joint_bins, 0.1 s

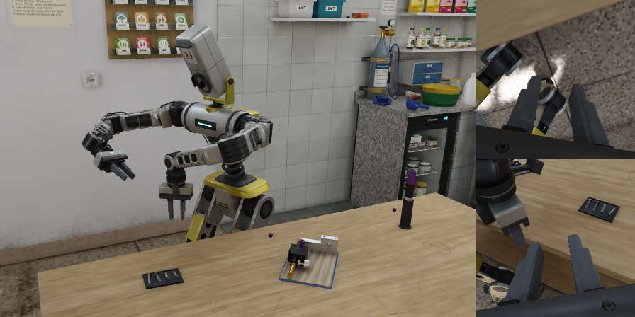R joints 75 51 -79 99 -44 55 -76, 436 -58 233, -10 89 -45, 98 18 13, 27. L joints 95 28 -113 121 -97 70 -51, 327 75 85, 0 0 -100, 59 -81 0, 30. Torso joints 383. Base. Camera 1292 1254 779, -70 -64 -30, -68 74 1

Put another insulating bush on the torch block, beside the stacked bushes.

128 125 128 126 128 129 128 63 128 131 128 130 127 128 129 69 128 128 128 140
